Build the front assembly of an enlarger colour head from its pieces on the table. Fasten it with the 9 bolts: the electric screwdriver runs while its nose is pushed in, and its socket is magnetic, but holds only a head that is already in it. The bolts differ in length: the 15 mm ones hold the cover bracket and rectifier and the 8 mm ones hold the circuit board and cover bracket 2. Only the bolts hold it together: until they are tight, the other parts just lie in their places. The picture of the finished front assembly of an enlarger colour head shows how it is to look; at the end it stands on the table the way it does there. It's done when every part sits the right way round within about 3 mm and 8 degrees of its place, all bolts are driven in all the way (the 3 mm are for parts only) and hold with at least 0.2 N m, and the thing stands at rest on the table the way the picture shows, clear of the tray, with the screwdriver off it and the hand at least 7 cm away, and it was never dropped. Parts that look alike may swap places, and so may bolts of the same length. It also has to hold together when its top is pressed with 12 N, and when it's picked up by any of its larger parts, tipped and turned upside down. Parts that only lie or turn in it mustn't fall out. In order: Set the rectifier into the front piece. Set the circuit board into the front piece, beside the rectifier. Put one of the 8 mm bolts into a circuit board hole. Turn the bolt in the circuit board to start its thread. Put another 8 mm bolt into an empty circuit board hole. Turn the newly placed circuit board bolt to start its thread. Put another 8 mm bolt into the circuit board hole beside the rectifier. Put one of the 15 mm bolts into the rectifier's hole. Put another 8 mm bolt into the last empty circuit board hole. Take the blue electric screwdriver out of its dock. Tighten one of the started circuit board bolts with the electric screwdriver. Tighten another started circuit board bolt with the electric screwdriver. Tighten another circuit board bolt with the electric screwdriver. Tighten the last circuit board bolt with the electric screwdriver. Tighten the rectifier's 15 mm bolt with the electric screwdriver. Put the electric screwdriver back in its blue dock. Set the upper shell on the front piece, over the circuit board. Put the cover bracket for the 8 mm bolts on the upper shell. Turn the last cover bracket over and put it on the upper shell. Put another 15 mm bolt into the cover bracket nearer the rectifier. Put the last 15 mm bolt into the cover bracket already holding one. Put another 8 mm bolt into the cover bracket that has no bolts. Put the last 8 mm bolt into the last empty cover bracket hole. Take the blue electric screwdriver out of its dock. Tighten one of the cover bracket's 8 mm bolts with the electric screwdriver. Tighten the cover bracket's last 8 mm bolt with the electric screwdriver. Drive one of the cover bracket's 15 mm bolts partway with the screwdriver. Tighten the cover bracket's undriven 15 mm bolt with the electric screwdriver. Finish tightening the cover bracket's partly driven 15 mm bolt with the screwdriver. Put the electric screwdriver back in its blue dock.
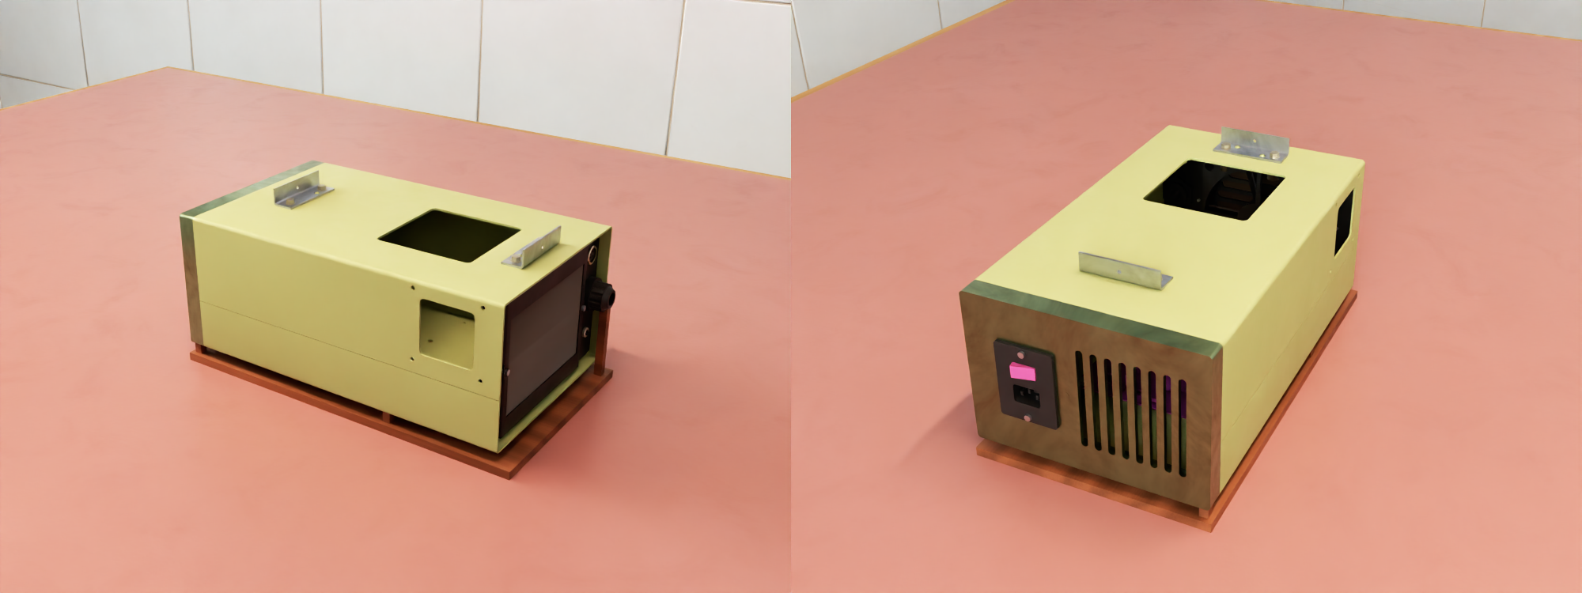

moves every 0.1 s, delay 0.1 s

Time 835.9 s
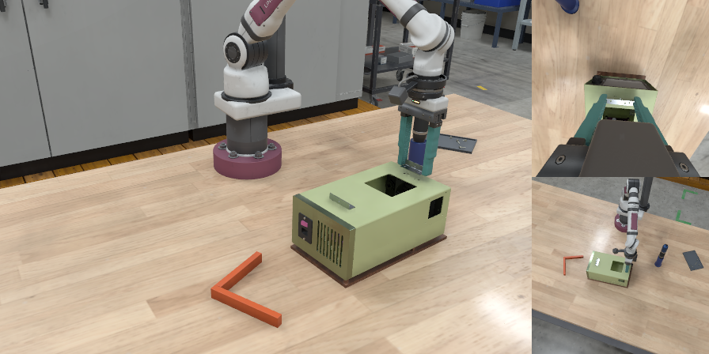C526 R571613490499600499559500419049

hold
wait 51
R500502500
R500504500500500501500
R499505500499500501500
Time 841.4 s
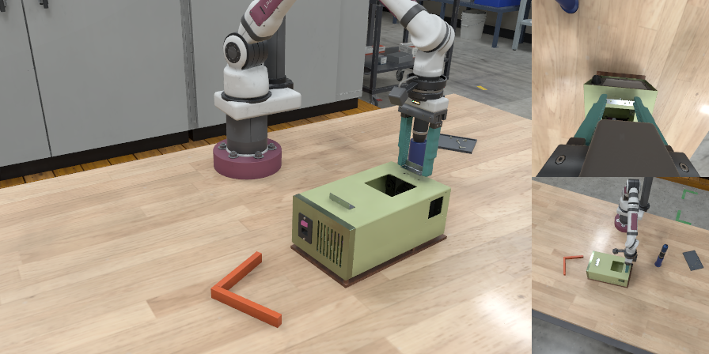C526 R571613490499600499559500419049

R500505500
R500505500
R500504500
R500503500
